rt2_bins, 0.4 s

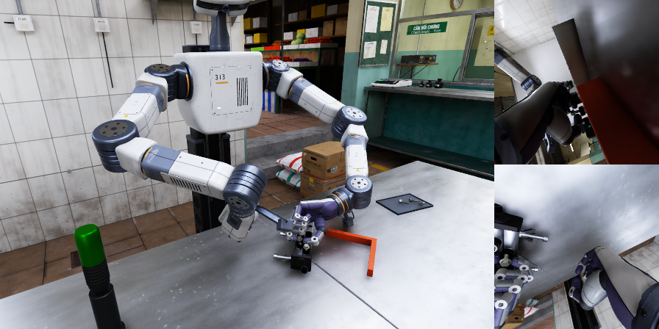R 474 -143 73, -60 71 -37, -15 -56 -81, 1, tips 18 35 106, 19 59 108, 7 43 74, -10 40 66, -21 39 60. L 577 -71 39, 49 -80 -35, 85 52 0, 4, tips 17 -33 106, 18 -61 108, 6 -43 73, -10 -41 65, -21 -39 59. Camera 1041 -486 474, -81 48 -35, 51 86 -2

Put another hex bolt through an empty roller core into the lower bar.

0 128 128 128 128 128 128 253 128 128 128 128 128 128 128 128 128 128 128 128 128 128 128 128 128 128 128 128 128 229 128 128 128 128 128 128 128 128 129 128 129 129 128 128 128
